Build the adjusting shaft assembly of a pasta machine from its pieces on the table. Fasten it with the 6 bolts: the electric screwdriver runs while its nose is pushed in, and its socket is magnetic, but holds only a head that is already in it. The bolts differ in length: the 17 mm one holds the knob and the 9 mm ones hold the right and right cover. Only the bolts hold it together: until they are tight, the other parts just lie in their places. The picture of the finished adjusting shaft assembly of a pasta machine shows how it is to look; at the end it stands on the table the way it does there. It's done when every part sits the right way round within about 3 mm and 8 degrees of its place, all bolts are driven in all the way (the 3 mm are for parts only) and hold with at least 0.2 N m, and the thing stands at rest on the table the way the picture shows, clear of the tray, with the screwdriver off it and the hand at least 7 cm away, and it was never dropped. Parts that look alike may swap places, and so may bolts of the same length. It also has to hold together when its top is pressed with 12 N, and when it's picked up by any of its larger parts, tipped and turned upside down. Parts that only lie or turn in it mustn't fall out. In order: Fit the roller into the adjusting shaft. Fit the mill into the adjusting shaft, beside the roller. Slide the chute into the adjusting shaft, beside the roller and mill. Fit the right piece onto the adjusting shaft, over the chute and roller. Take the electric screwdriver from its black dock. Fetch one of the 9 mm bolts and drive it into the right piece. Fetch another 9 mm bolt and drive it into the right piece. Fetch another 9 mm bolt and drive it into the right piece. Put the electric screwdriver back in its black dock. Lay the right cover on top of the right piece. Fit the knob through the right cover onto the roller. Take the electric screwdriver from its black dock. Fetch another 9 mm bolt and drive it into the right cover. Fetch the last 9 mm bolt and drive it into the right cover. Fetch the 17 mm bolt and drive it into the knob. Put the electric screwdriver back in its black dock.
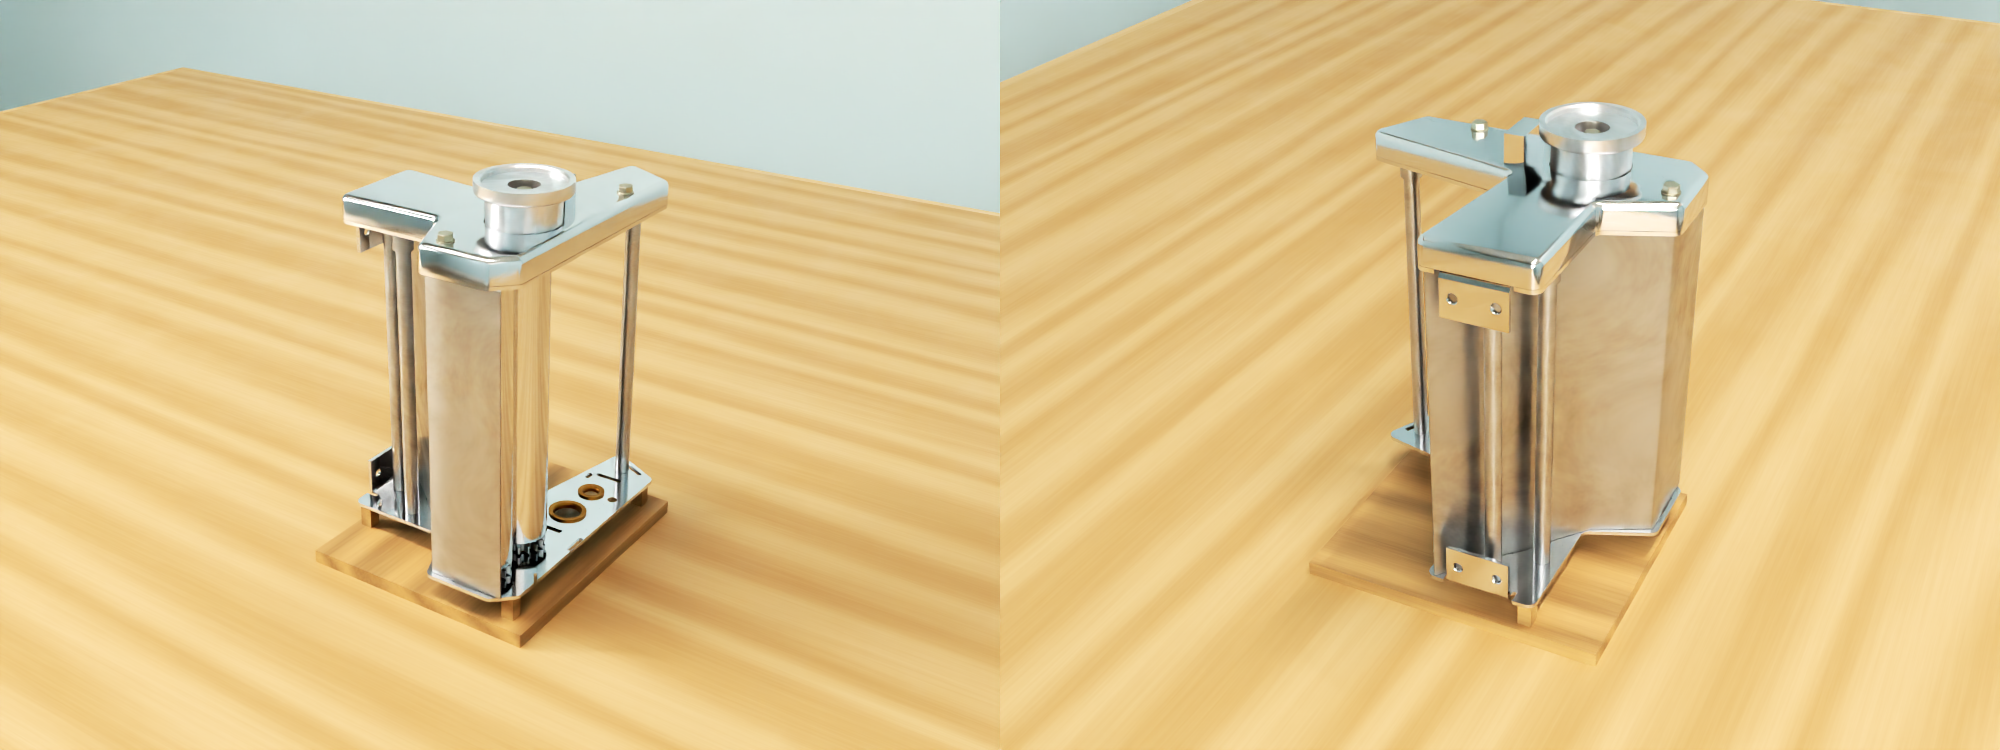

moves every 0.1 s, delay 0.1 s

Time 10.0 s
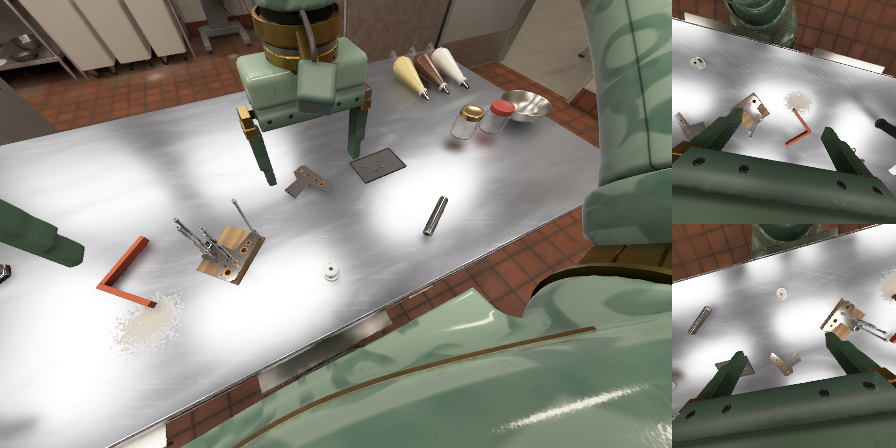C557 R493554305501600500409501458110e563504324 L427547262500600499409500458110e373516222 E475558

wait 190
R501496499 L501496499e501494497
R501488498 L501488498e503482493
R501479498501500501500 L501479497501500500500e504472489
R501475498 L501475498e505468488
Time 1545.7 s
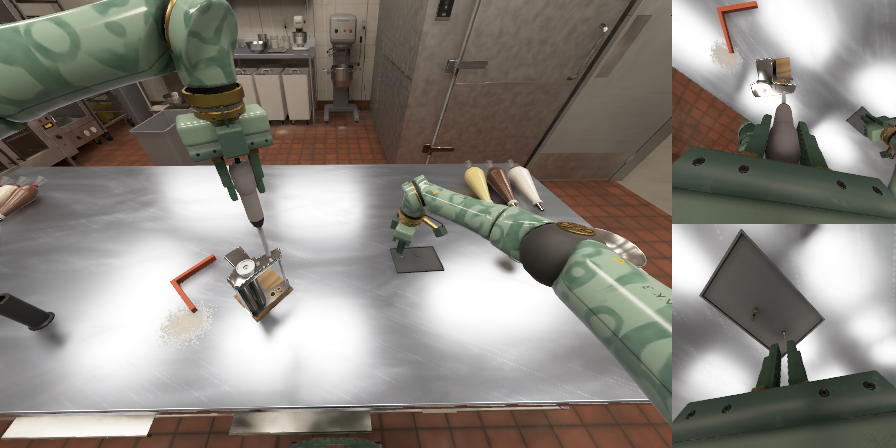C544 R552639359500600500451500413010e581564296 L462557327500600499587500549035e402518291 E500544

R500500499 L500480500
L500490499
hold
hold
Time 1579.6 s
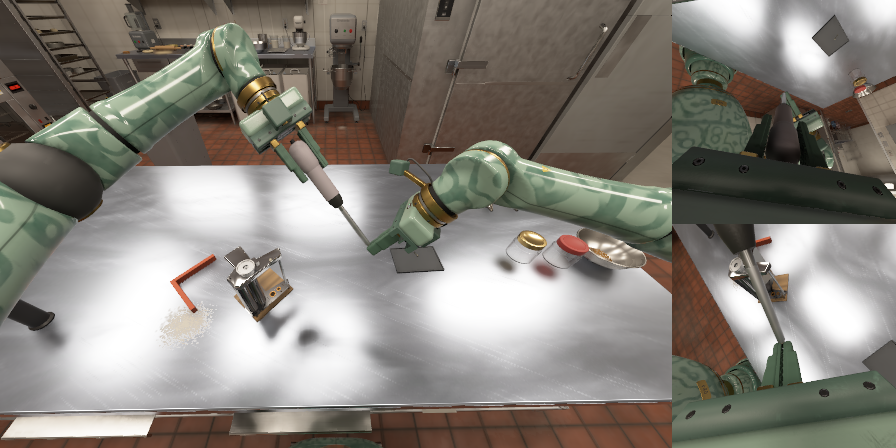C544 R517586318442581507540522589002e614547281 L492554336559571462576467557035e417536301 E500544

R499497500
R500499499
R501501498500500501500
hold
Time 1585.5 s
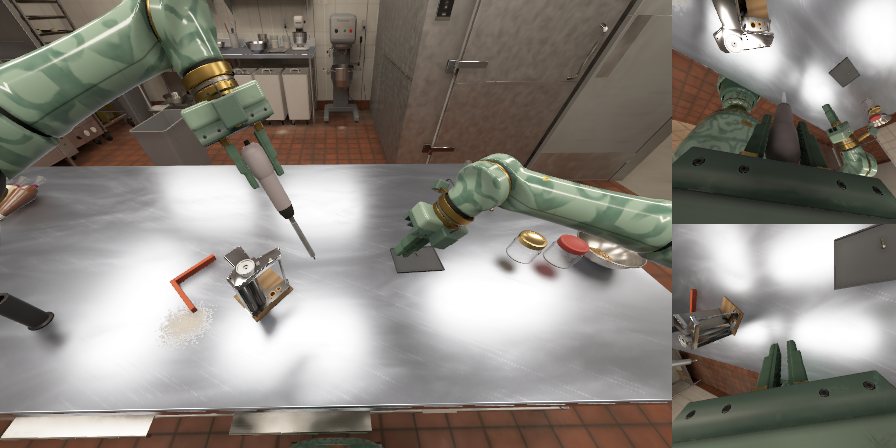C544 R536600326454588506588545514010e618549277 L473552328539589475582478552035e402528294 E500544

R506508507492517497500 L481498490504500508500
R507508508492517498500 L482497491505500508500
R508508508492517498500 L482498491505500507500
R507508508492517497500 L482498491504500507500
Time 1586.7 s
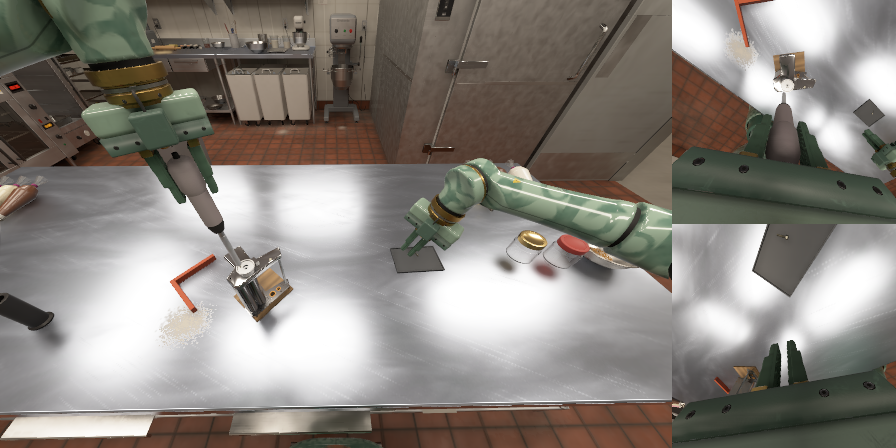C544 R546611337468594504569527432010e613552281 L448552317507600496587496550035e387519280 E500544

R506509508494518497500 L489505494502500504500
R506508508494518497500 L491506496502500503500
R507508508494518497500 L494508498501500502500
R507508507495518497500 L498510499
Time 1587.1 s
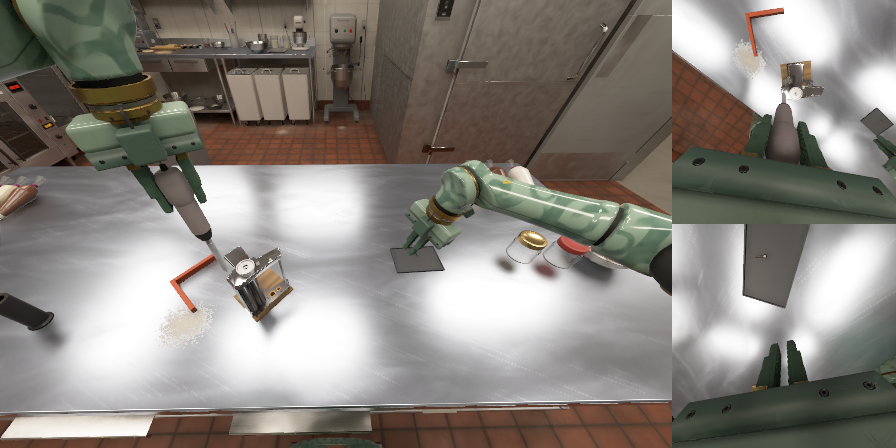C544 R548615340472596504549517414010e610554283 L443555315501600500587499550035e384519277 E500544

R507508507495518497500 L501510499
R506508508495518498500 L501507499
R506508508496518497500 L500503499
R507509507496518497500
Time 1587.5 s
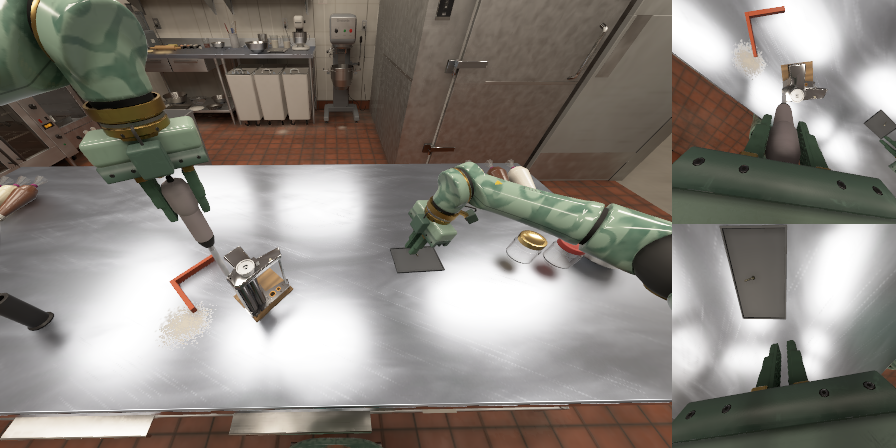C544 R551618343476597503528510404010e608555285 L443558315501600499587500549035e383521277 E500544

R507508507496518497500e494500504
R507508508496519497500
R506507508496519497500
R506509507496518497500
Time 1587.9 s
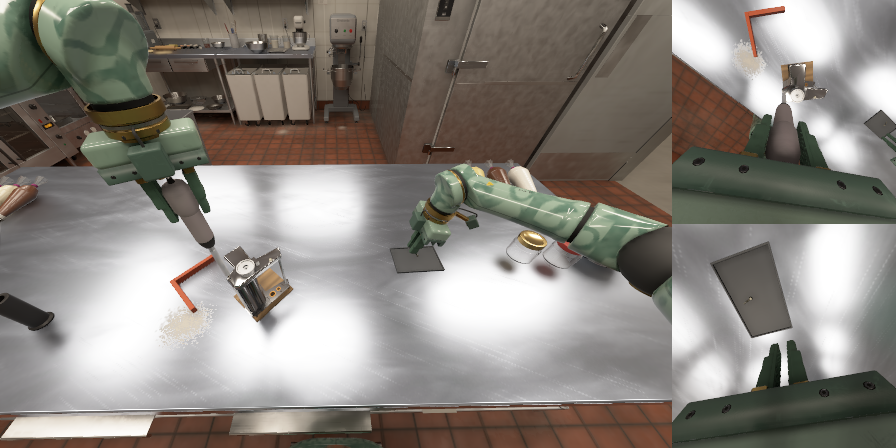C544 R554622347481598503501503400010e605556287 L443559315501600499587500549035e383521277 E500544

R506508508497518497500
R507508508497519497500
R507508508497519497500
R507508508498519497500
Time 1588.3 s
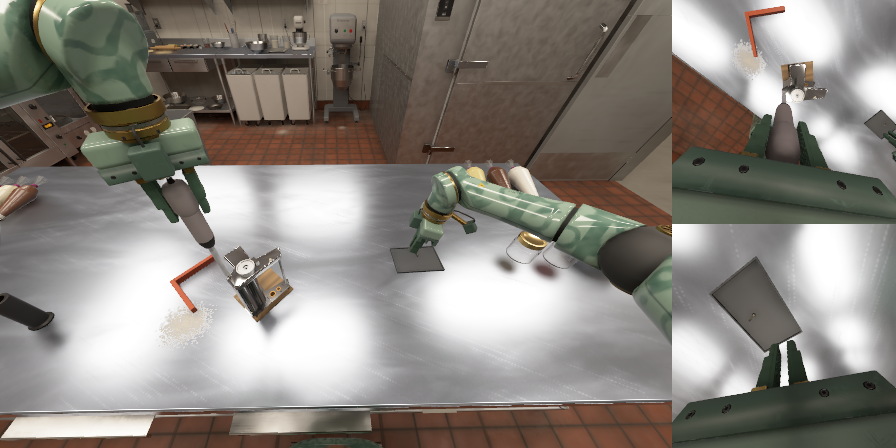C544 R557627350486599501470497405010e601558289 L443559315501600499587500549035e383521277 E500544

R505508507498518497500
R505509507498518497500
R506509508498519497500
R507508508498519497500
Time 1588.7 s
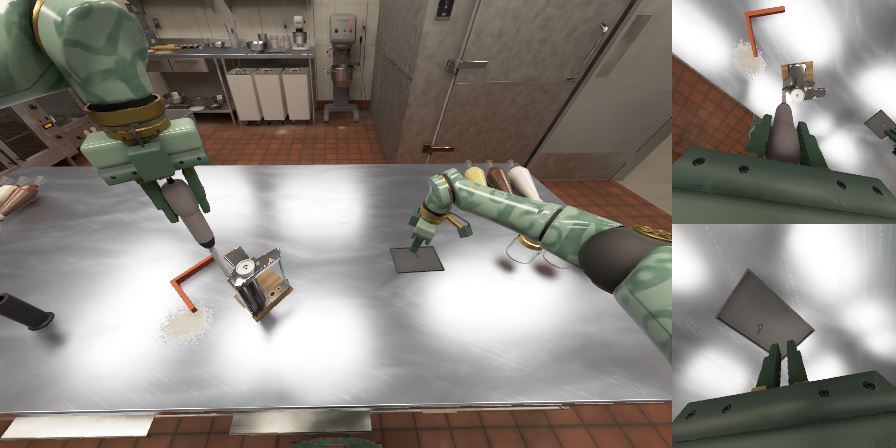C544 R559631354491600501445496416010e598560290 L443559315501600499587500549035e383521277 E500544

R507507507498518497500
R507507507499519497500
R507508508499519497500
R507508509499519497500
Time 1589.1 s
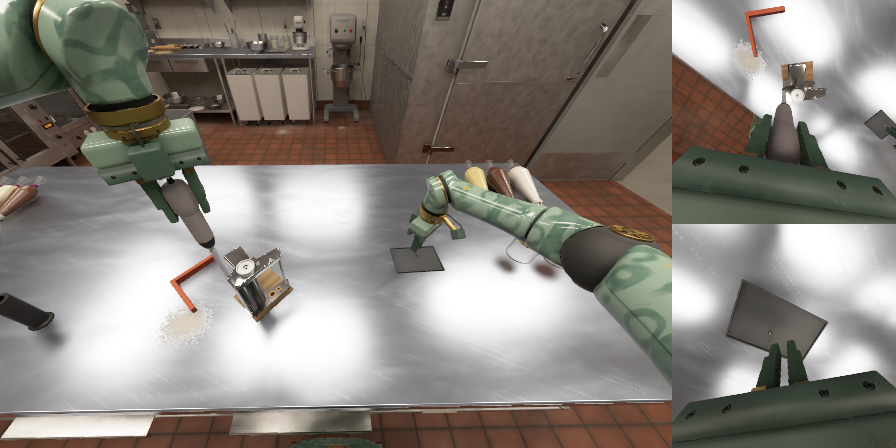C544 R562634357495600500424496435010e593562292 L443559315501600499587500549035e383521277 E500544

R506508508499519496500
R506507507500517497500
R506506506500514497500
R505504504500510498500
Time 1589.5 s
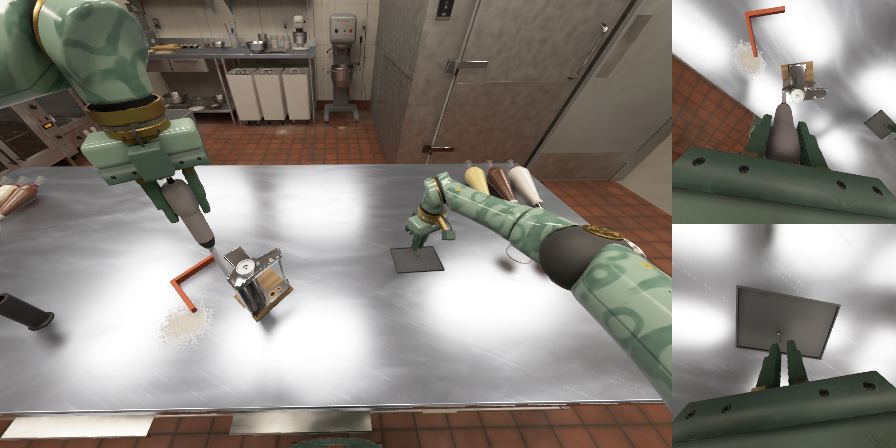C544 R565638361499600499410499457010e587563294 L443559315501600499587500549035e383521277 E500544

hold
hold
hold
hold
hold
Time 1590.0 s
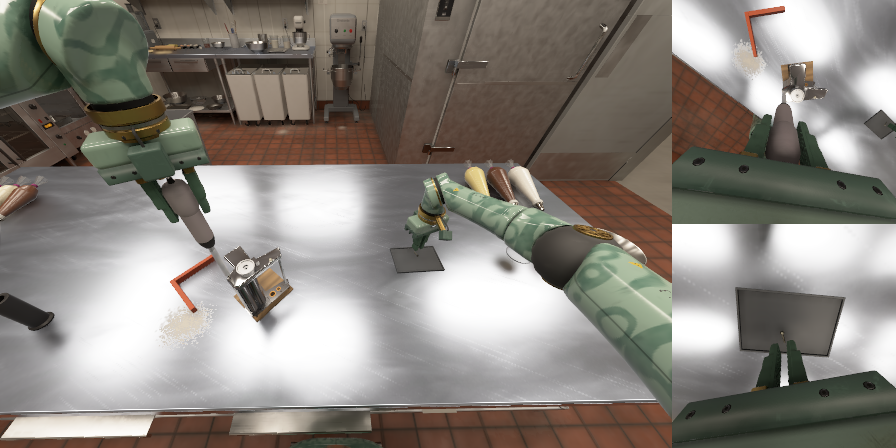C544 R566639361501600499407500463010e585564295 L443559315501600499587500549035e383521277 E500544

hold
hold
hold
hold
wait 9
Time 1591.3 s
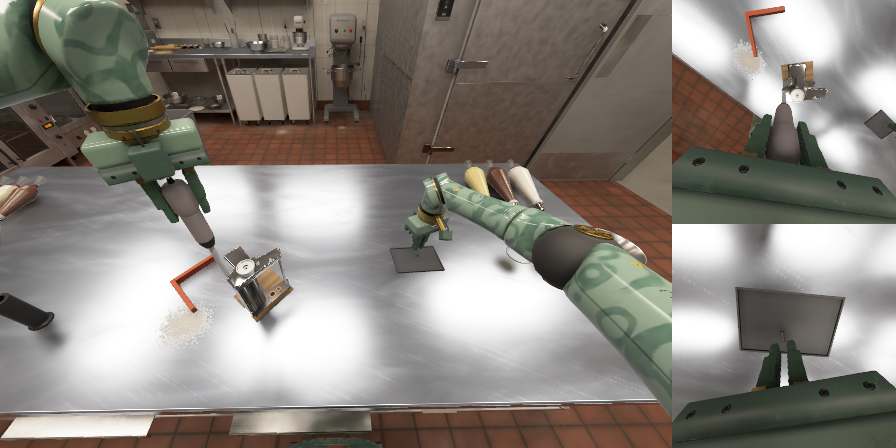C544 R566638361501600499407500463010e585564295 L443559315501600499587500549035e383521277 E500544

hold
hold
hold
hold
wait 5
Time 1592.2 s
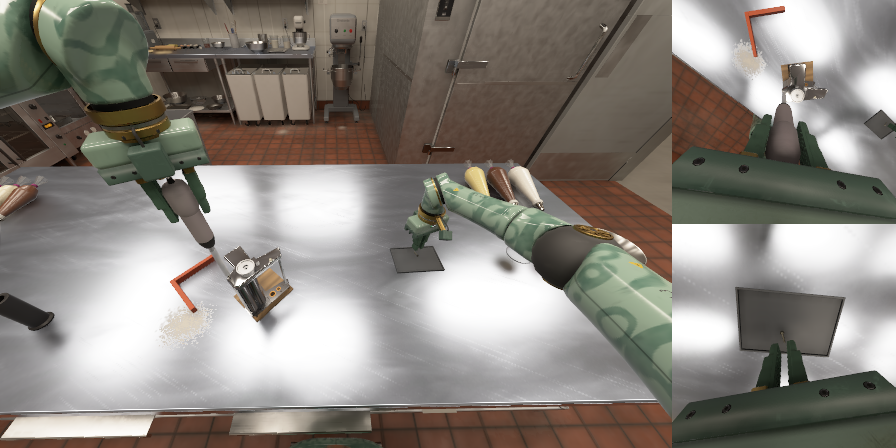C544 R566638361501600499407500463010e585564295 L443559315501600499587500549035e383521277 E500544

hold
hold
hold
hold
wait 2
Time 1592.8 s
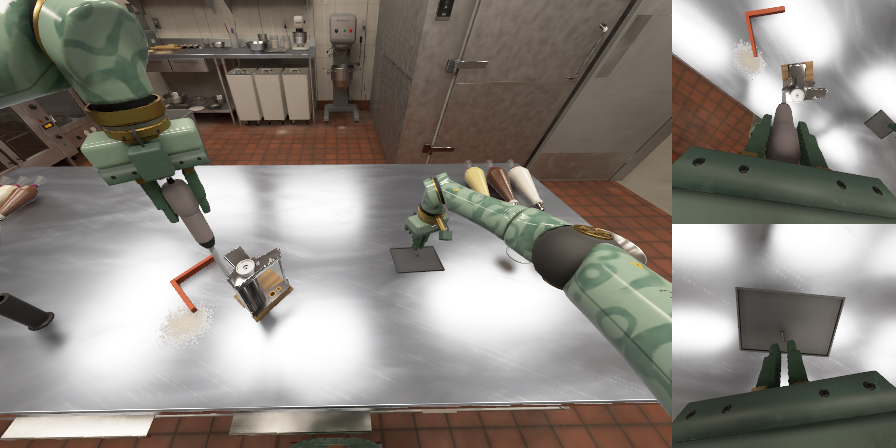C544 R566638361501600499407500463010e585564295 L443559315501600499587500549035e383521277 E500544

hold
hold
hold
hold
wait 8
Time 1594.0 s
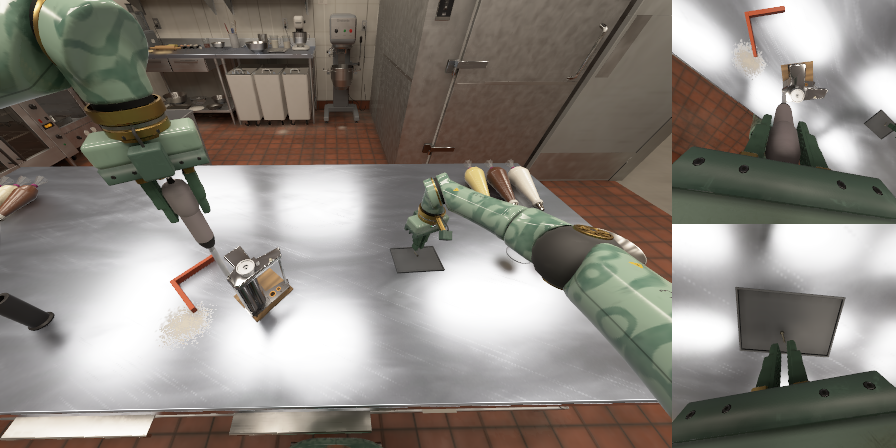C544 R566638361501600499407500463010e585564295 L443559315501600499587500549035e383521277 E500544

hold
hold
hold
hold
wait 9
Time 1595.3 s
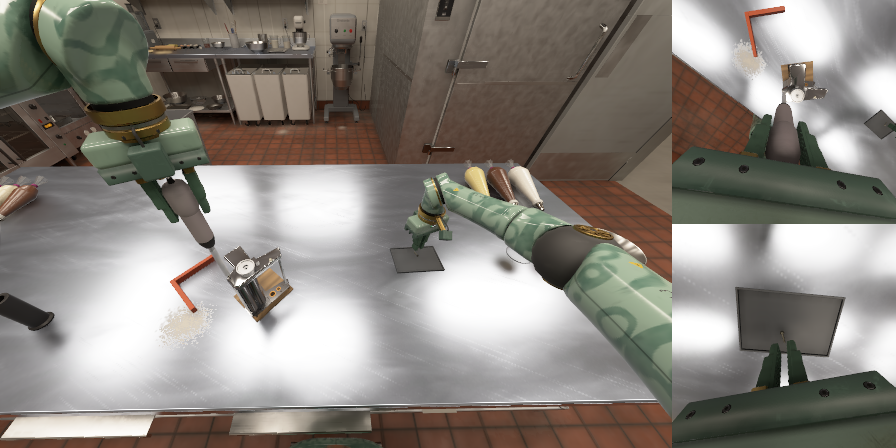C544 R566638361501600499407500463010e585564295 L443559315501600499587500549035e383521277 E500544

hold
hold
hold
hold
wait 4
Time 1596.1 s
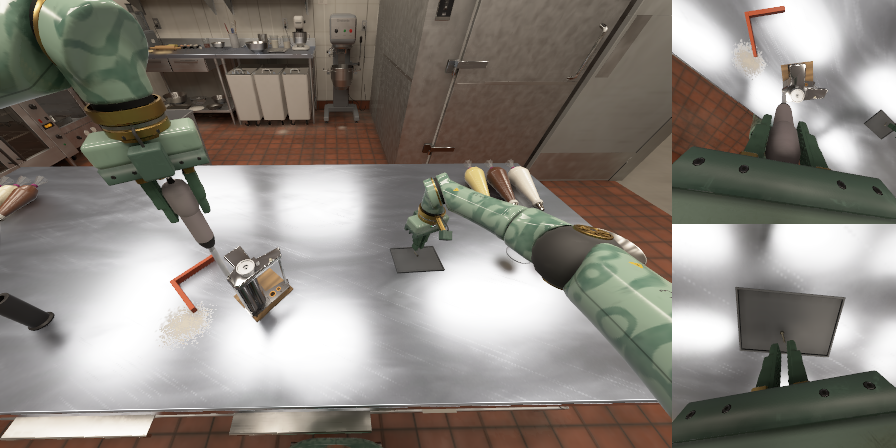C544 R566638361501600499407500463010e585564295 L443559315501600499587500549035e383521277 E500544

hold
hold
hold
hold
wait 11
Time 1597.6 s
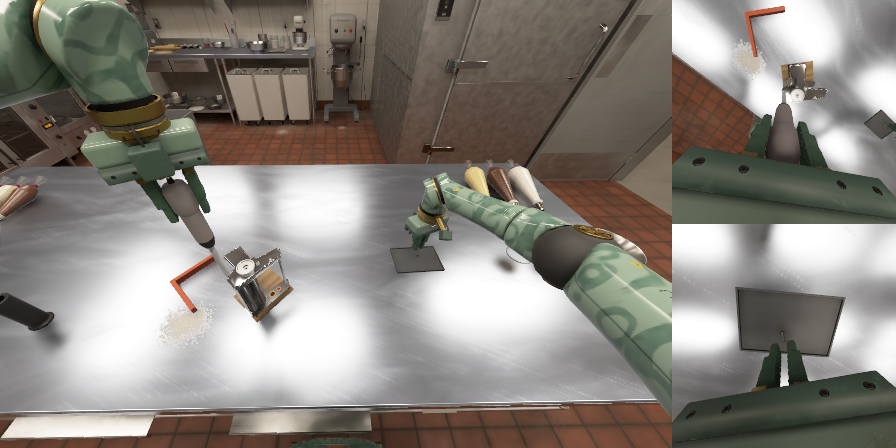C544 R566638361501600499407500463010e585564295 L443559315501600499587500549035e383521277 E500544

hold
hold
hold
hold
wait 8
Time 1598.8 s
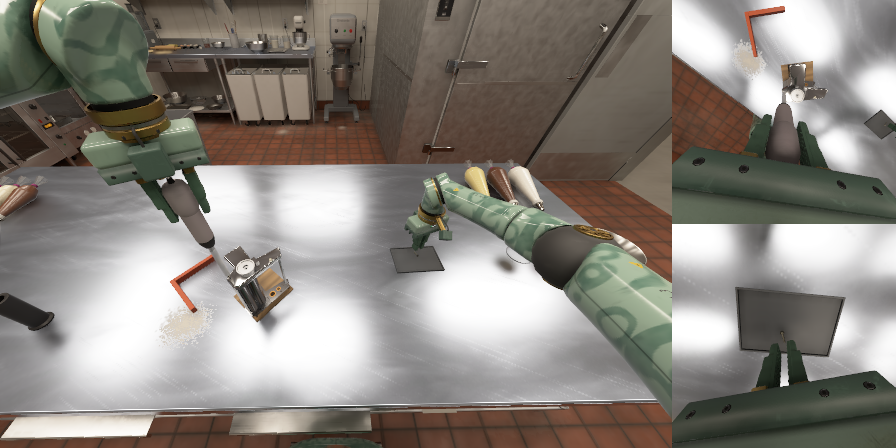C544 R566638361501600499407500463010e585564295 L443559315501600499587500549035e383521277 E500544

hold
hold
hold
hold
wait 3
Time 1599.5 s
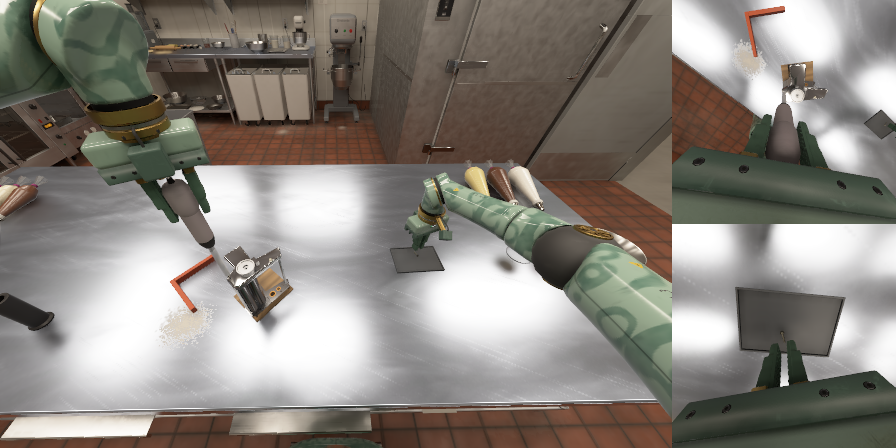C544 R566638361501600499407500463010e585564295 L443559315501600499587500549035e383521277 E500544

hold
hold
hold
hold
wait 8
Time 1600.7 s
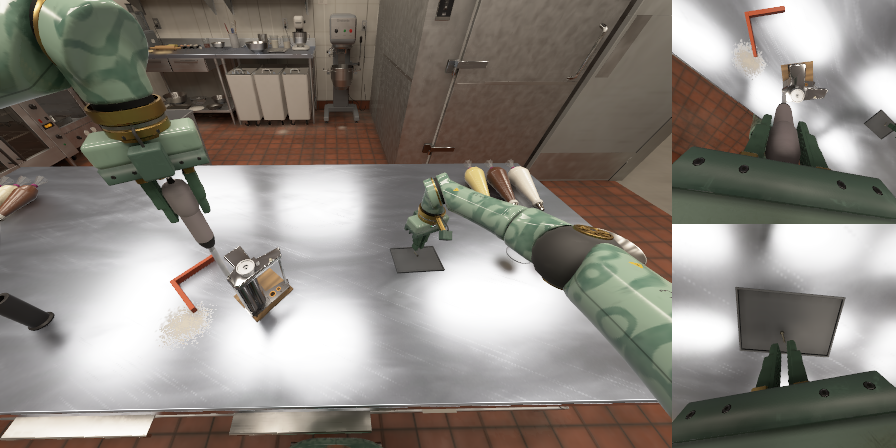C544 R566638361501600499407500463010e585564295 L443559315501600499587500549035e383521277 E500544

hold
hold
hold
hold
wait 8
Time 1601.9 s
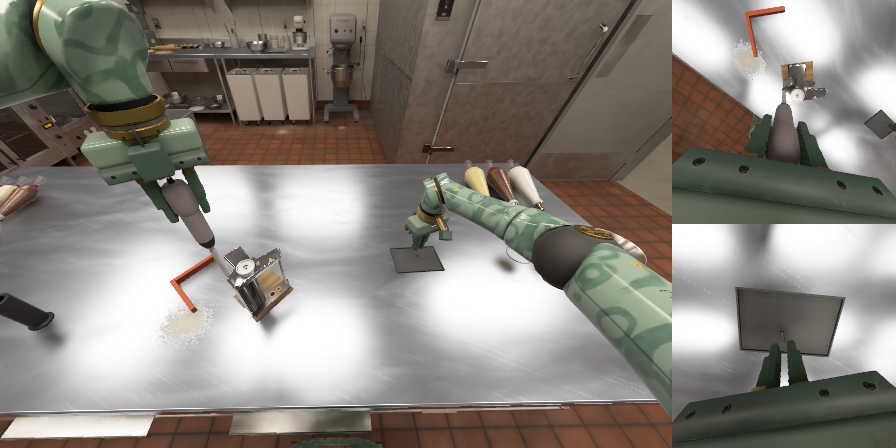C544 R566638361501600499407500463010e585564295 L443559315501600499587500549035e383521277 E500544

hold
hold
hold
hold
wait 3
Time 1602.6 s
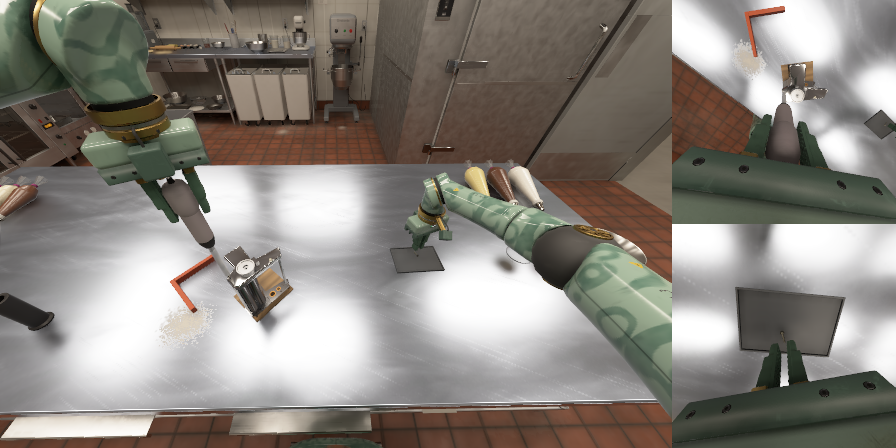C544 R566638361501600499407500463010e585564295 L443559315501600499587500549035e383521277 E500544

L500499500
L500500500
L501502500
L501503500
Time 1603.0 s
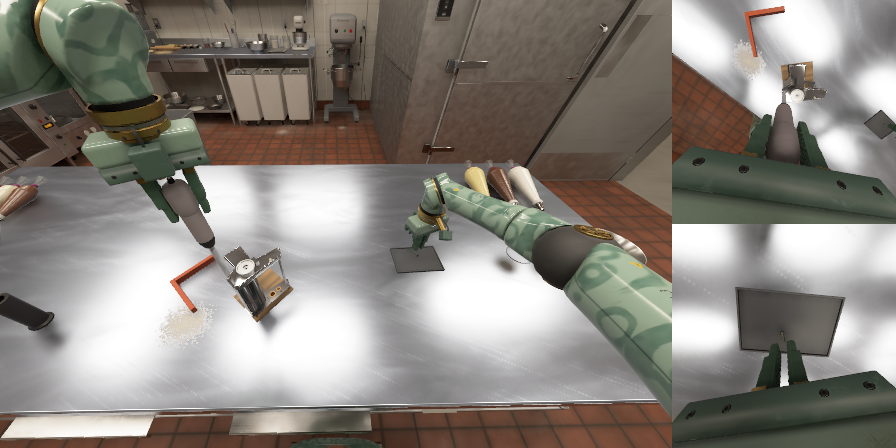C544 R566638361501600499407500463010e585564295 L443559315501600499587500549035e383522277 E500544

L500502500
L500501499
L500501499
L500501499
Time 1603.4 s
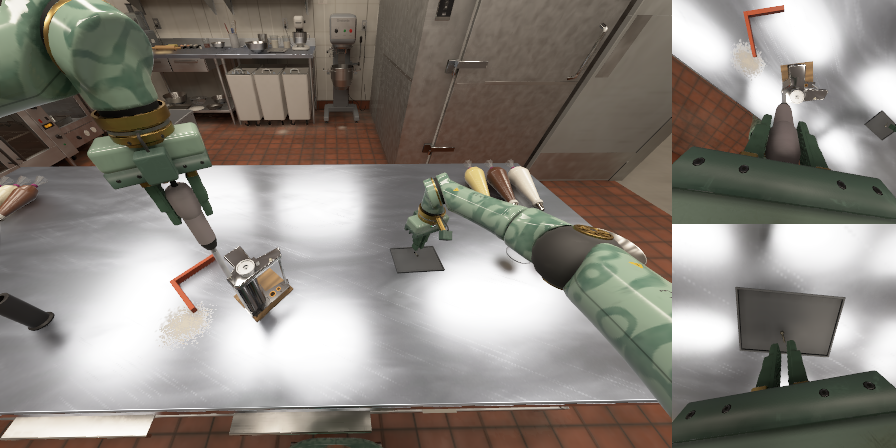C544 R566638361501600499407500463010e585564295 L443561315501600499587500549035e383522278 E500544

L500501499
L501501499
hold
hold
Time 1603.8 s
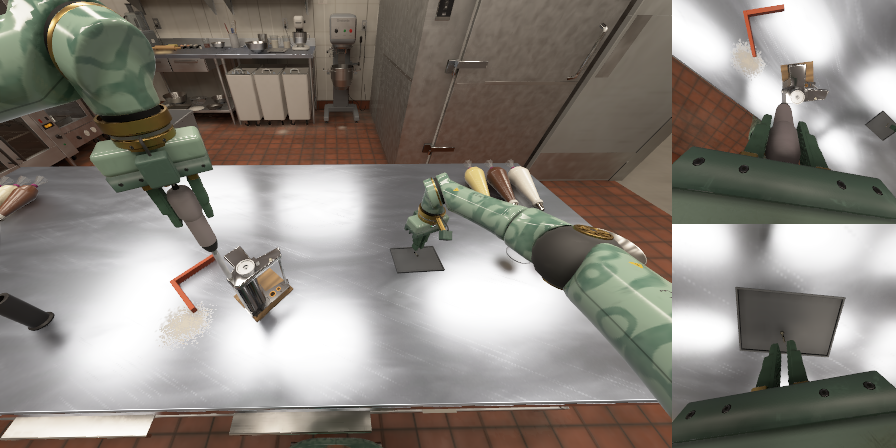C544 R566638361501600499407500463010e585564295 L443562315501600499587500549035e383523278 E500544

L500499499
hold
hold
hold
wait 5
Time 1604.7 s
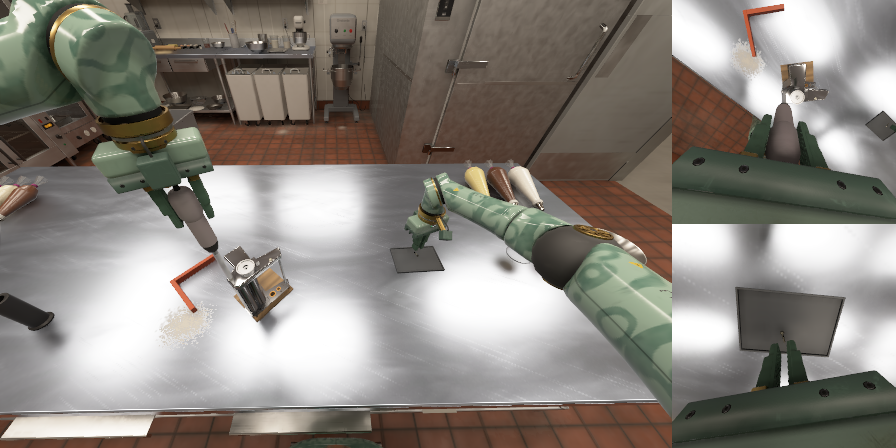C544 R566638361501600499407500463010e585564295 L443562315501600499587500549035e383523278 E500544

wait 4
L500499500
L500500500
L500501499
L500503499
L499504500
L499504500500500500500
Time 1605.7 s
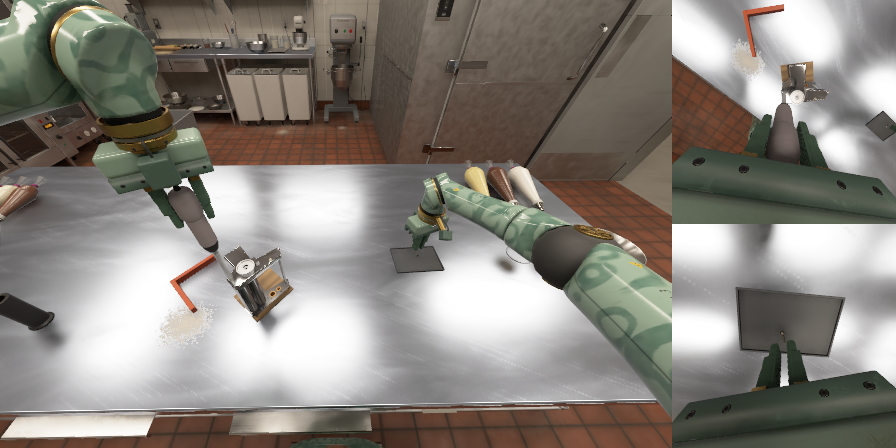C544 R566638362501600499407500463010e585564295 L443563315501600499587500549035e383523278 E500544

L499505500
L500505500
L500505500
hold
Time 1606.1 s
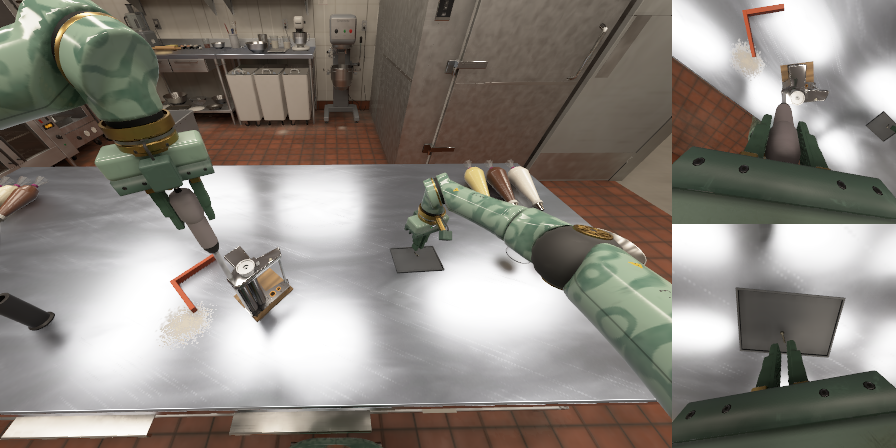C544 R566638362501600499407500463010e585564295 L443563316501600499587500549035e383524278 E500544

hold
hold
hold
L500504500
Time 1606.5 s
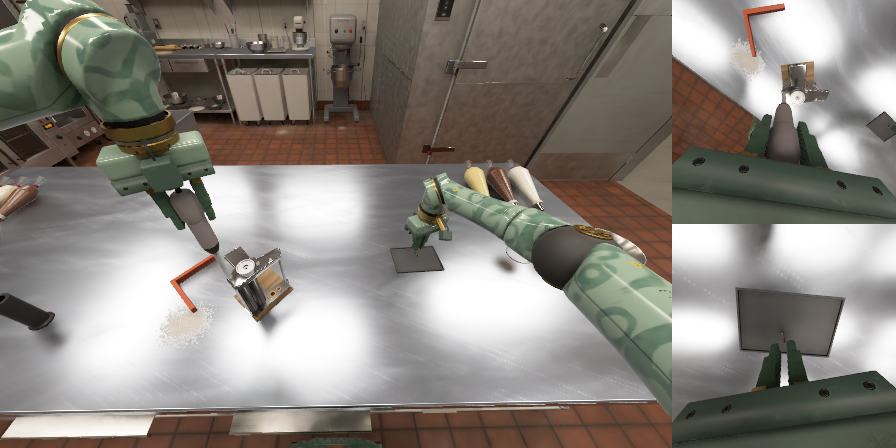C544 R566638362501600499407500463010e585564295 L443563315501600499587500549035e383524278 E500544

hold
hold
hold
L499504499
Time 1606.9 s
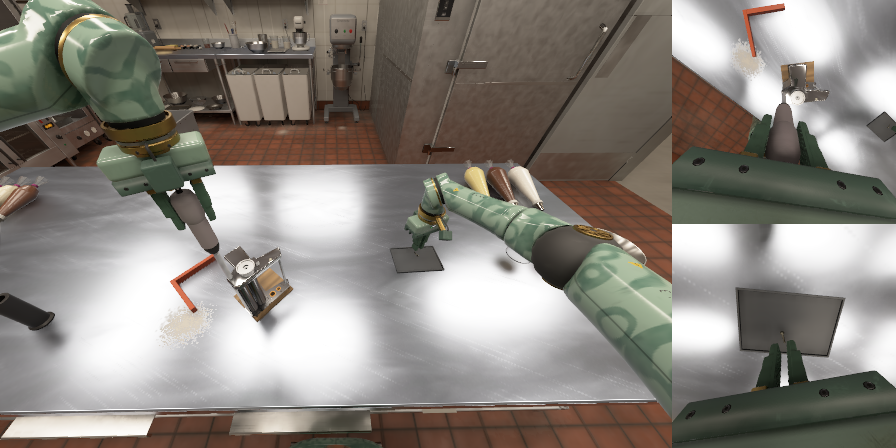C544 R566638362501600499407500463010e585564295 L443564315500600499587500549035e383524278 E500544

hold
L500504499
hold
L500505500
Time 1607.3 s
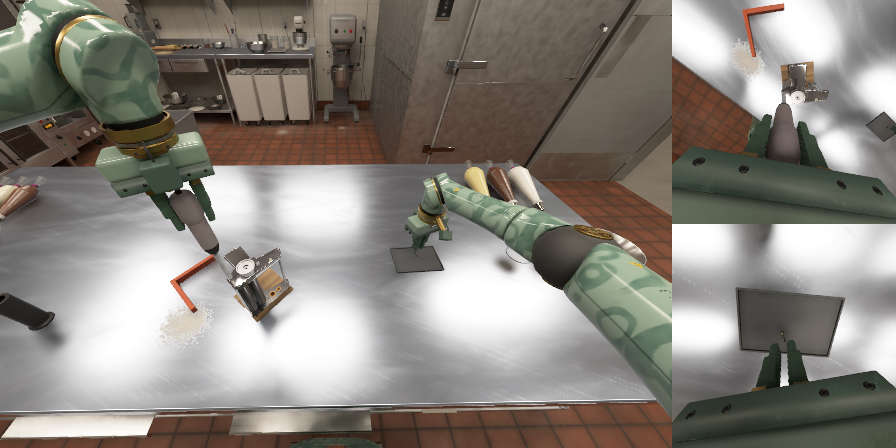C544 R566638362501600499407500463010e585564295 L443564315501600499587500550035e383524278 E500544

hold
hold
hold
hold
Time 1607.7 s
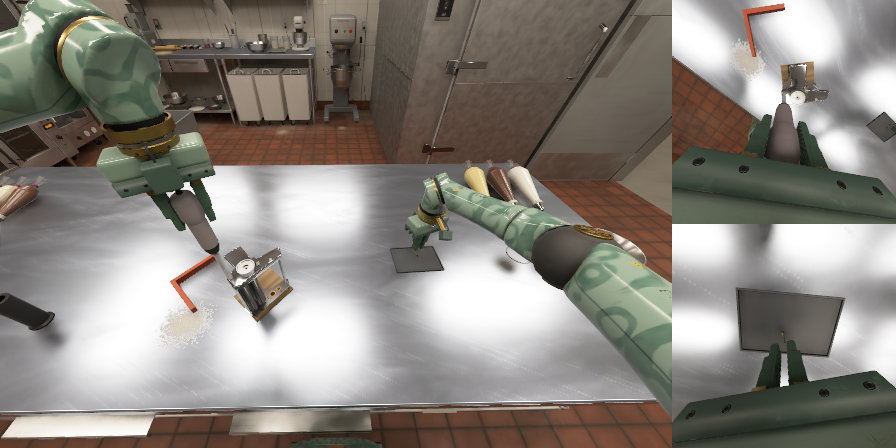C544 R566638362501600499407500463010e585564295 L443564315501600499587500550035e383524278 E500544

hold
hold
hold
hold
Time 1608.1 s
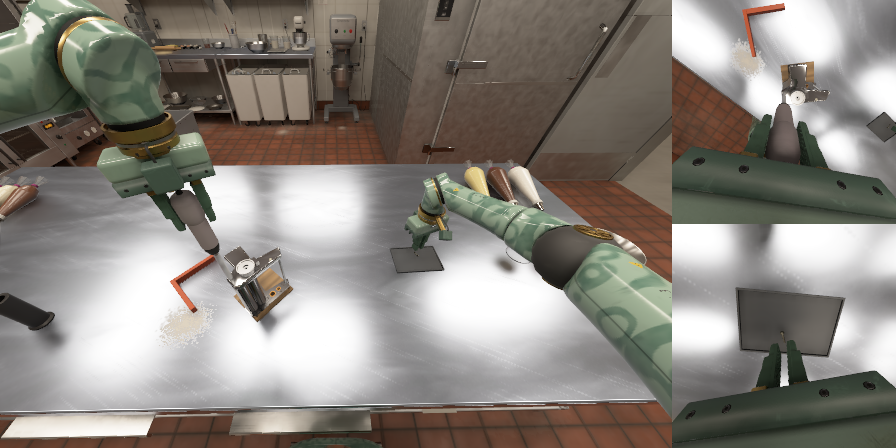C544 R566638362501600499407500463010e585564295 L443564315501600499587500550035e383524278 E500544

hold
hold
hold
hold
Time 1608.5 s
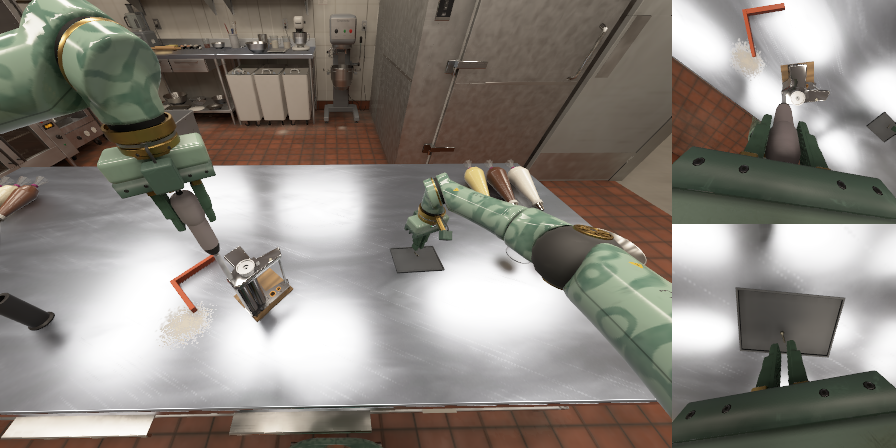C544 R566638362501600499407500463010e585564295 L443564315501600499587500550035e383524278 E500544

hold
hold
hold
hold
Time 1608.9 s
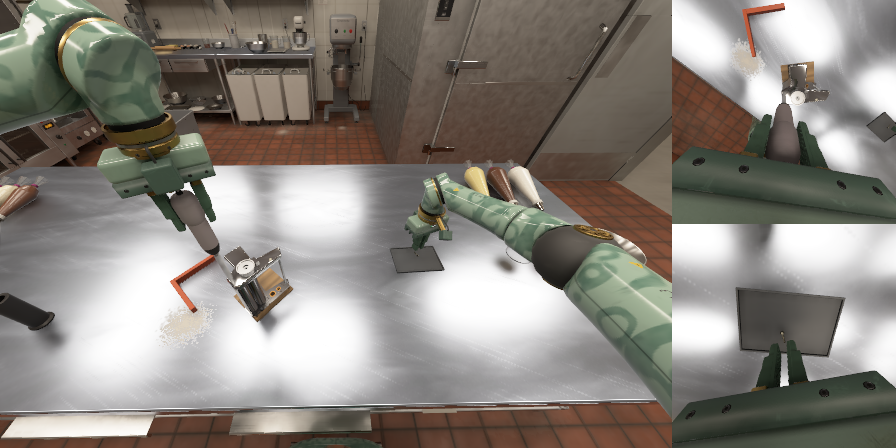C544 R566638362501600499407500463010e585564295 L443564315501600499587500550035e383524278 E500544

hold
hold
hold
hold
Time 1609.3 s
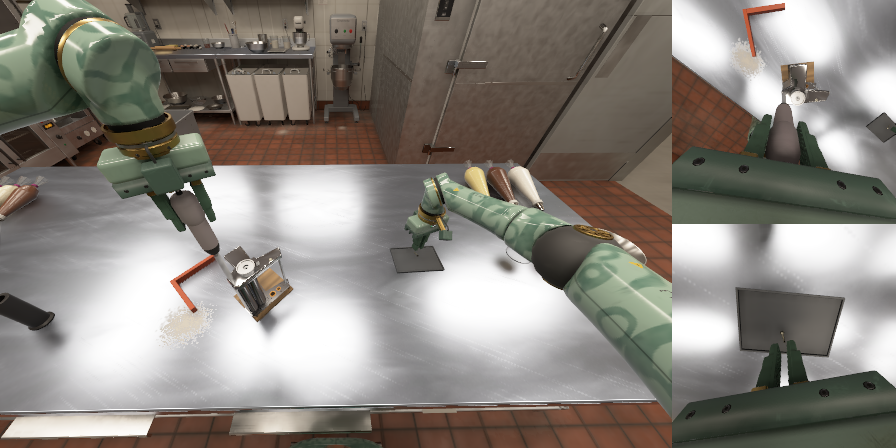C544 R566638362501600499407500463010e585564295 L443564315501600499587500550035e383524278 E500544

hold
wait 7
L500501499
L500497499
L500494499
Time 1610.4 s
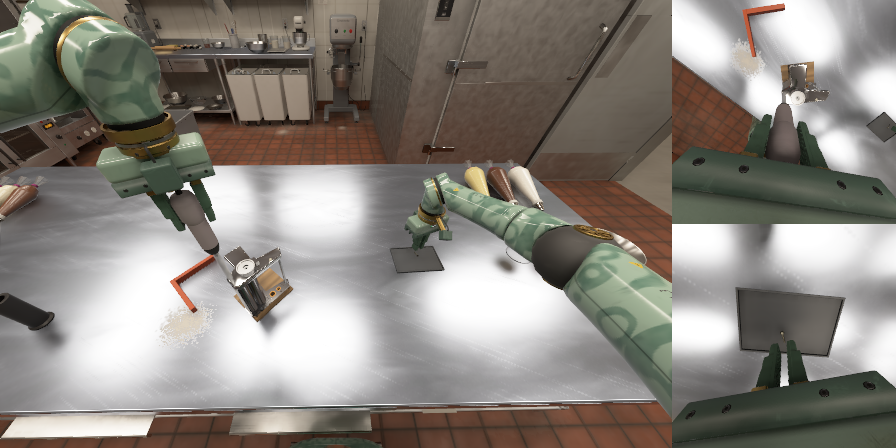C544 R566638361501600499407500463010e585564295 L443564315501600499587500550035e383524278 E500544

L500491500
L500482500
L500474499
L500471499
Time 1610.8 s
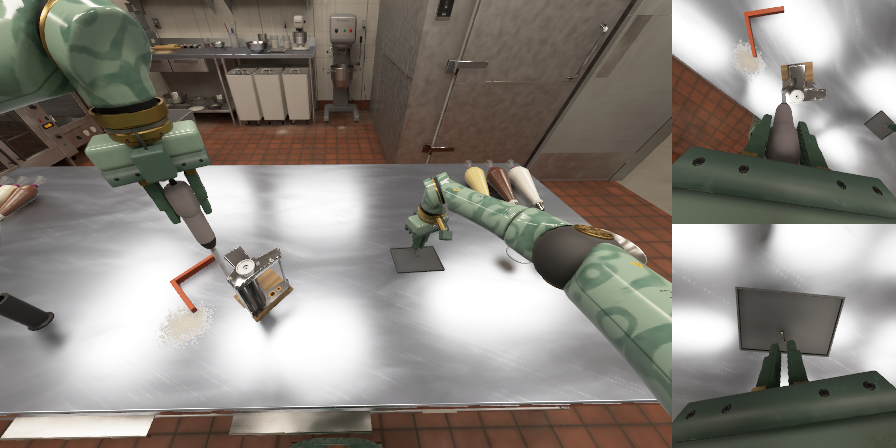C544 R566638361501600499407500463010e585564295 L443559315501600499587500549035e383522277 E500544

L500472500
L501479500
L501489499
L500496499
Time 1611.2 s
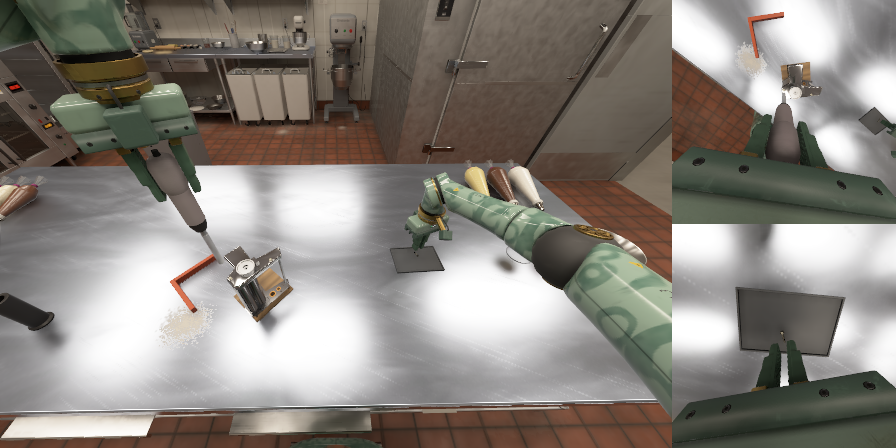C544 R566638361501600499407500463010e585564295 L443549315501600499587500549035e385516277 E500544

hold
hold
hold
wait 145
R500506500
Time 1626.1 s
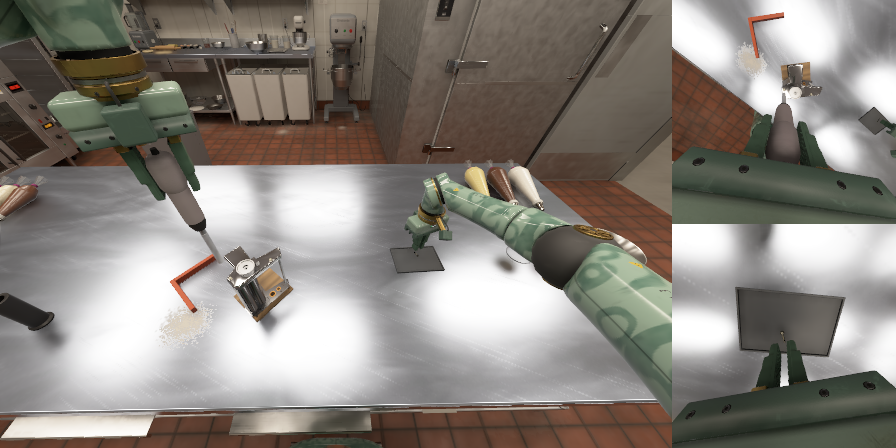C544 R566638361501600499407500463010e585564295 L443549315501600499587500549035e385515277 E500544

R501515500501500500500
R500517500
R500513500
R500507499
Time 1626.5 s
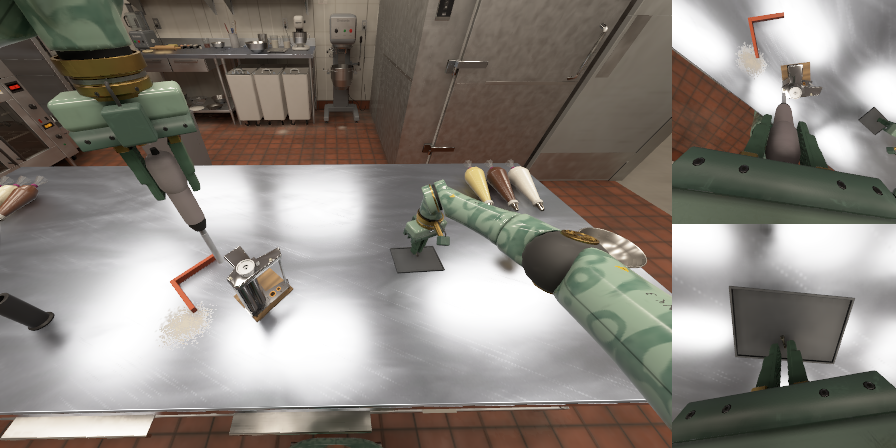C544 R566644362500600500407500463010e583566295 L443549315501600499587500549035e385515277 E500544

R500504499
hold
hold
R501500499500500500490
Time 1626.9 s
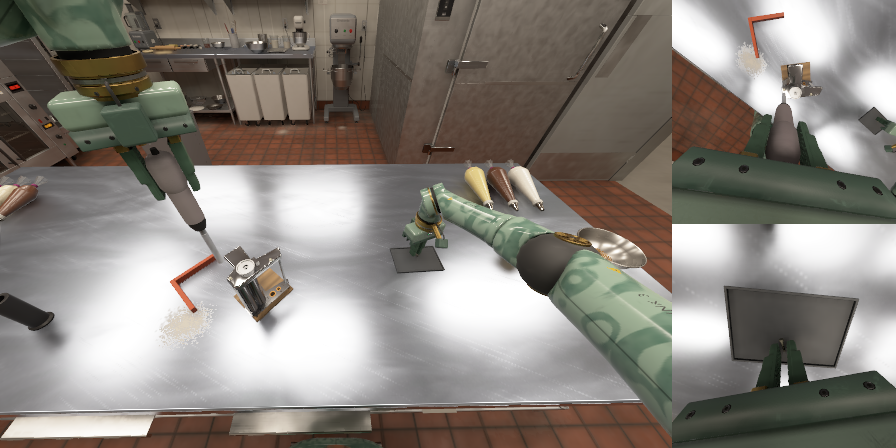C544 R566646362501600500407500463010e581567295 L443549315501600499587500549035e385515277 E500544

hold
hold
R500500500
hold
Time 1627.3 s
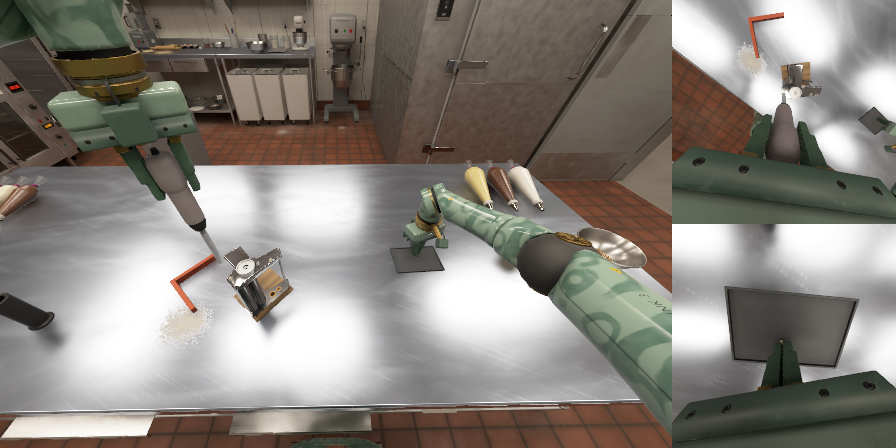C544 R566646362500600500407500463002e581567295 L443549315501600499587500549035e385515277 E500544

hold
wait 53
R500494499 L503499501500500499500
R500485499 L508499503498500497500
R499475498501497501500 L511500504497500496500
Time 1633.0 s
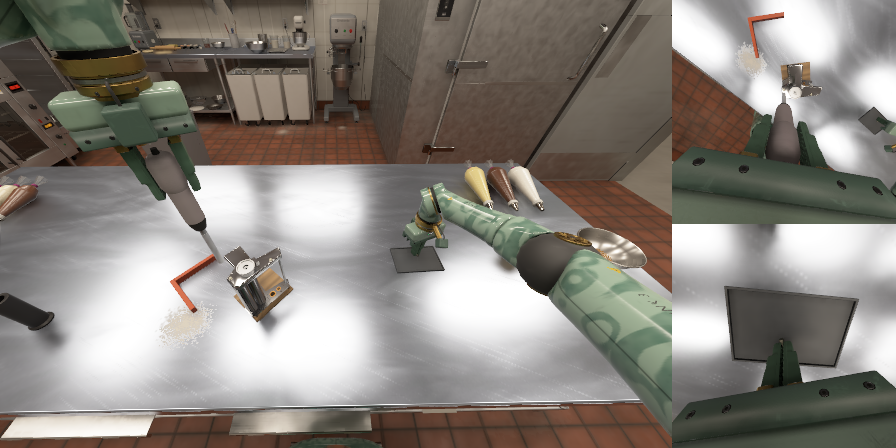C544 R566645361501600500407501463002e582567295 L444549316501600499587499549035e386516277 E500544

R497469496500493502500 L511500504497500496500
R496473494500488502500 L513499505497500495500
R493482493500484503500 L516499507497500493500
R492491492501481504500 L519500509496500492500
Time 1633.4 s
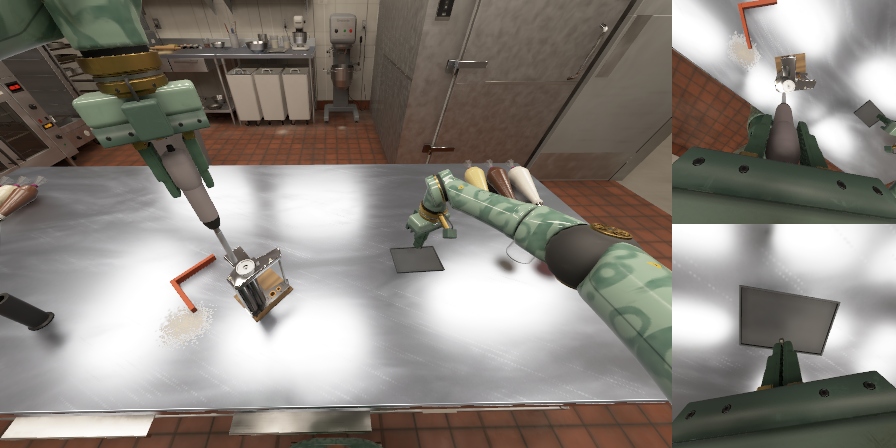C544 R565634360499600501411500454002e590562294 L448549318507600494587496550035e388517281 E500544

R492492492501481504500 L519500510495500492500
R492492491502481503500 L519500509495500492500
R493493490502481503500 L519500508496500492500
R493494490502481504500 L519500508496500492500
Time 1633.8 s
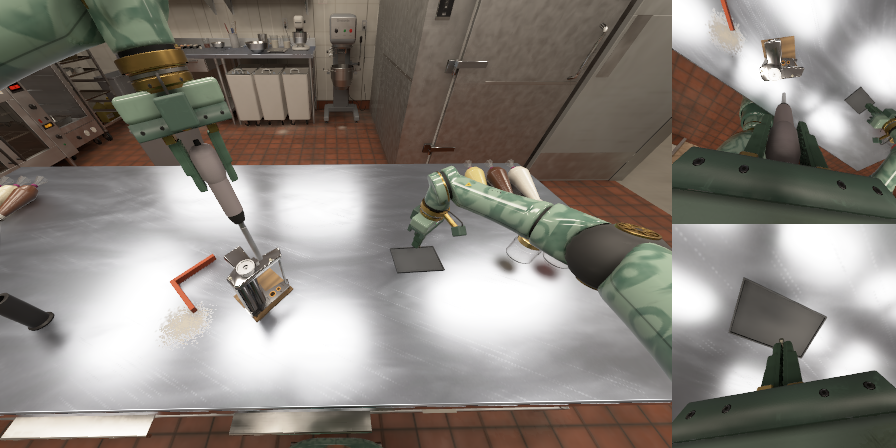C544 R561631357494600502427497431002e595560292 L456550322519597487586490550035e393520285 E500544

R493493491502481504500 L520499508495500493500
R493493492502482503500 L519499508495500493500
R494493492503482503500 L519499507496500492500
R493493491503481503500 L518500507496500492500
